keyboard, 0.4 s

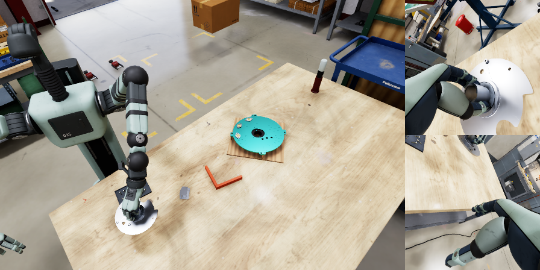R -702 807 306, 0 100 0, 98 0 -19, 81, tips 12 -10 103, 20 89 104, 5 89 105, -8 34 55. L -302 821 425, 1 100 0, 32 0 95, 27, tips 13 -18 104, 20 -57 105, 4 -58 105, -9 -36 47. Base. Camera 983, -5 72 69, 100 7 0

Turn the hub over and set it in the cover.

L> a2 r15 w12 q3 x14
